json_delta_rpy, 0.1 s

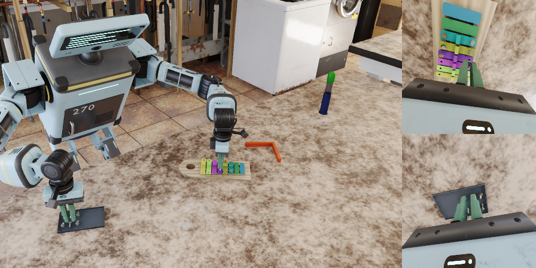R 547 -304 49, 1 1 -100, -43 -90 -2, 10. L 625 267 57, 0 0 -100, 75 -66 0, 7. Base. Camera 1482 -535 915, -66 54 -53, 62 78 3

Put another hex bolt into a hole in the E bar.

{"right": {"position": {"x": -0.4, "y": -2.1, "z": -4.9}, "rotation": {"roll": -0.1, "pitch": 0.3, "yaw": -0.6}}, "left": {"position": {"x": -0.1, "y": 0.4, "z": -1.5}, "grip": 0.00}}
